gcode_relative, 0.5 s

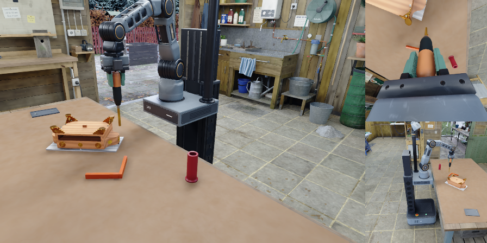R 466 127 315, -1 -1 -100, -97 25 1, 34. Base. Camera 949 977 549, -66 -65 -39, -71 70 3

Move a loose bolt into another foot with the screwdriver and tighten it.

G91 G1 X16.7 Y-78.3 Z-14.4 A0.1 B0.0 C-18.2 S20.1
